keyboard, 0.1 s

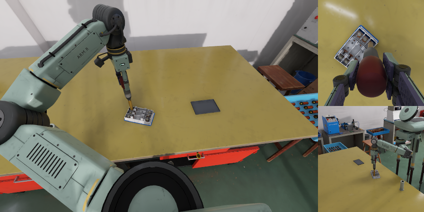R -152 371 435, -2 100 0, -48 -1 88, 36. Base. Camera 582, 0 77 63, 100 0 0

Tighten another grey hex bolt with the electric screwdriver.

> x36
